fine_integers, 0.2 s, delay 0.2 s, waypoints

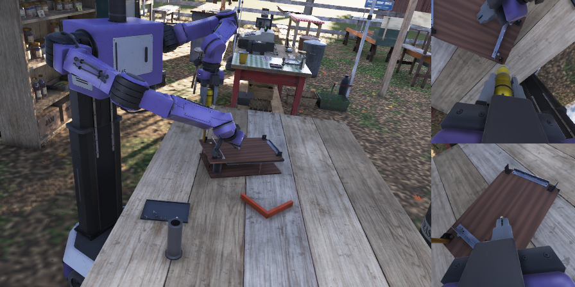R 516 172 110, -3 74 -67, 100 4 0, 2. L 366 161 257, 0 -1 -100, -49 -87 1, 34. Base. Camera 1014 -883 685, -44 78 -45, 84 53 10
51565,17162,10998,-16933,-17522,-7475,155,36560,16146,25656,30297,-7905,82,3375,0,0,0

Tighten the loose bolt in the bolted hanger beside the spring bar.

51625,17257,9040,-16955,-17522,-7509,0,36604,16173,25422,30306,-7922,63,40,-1,-1,11
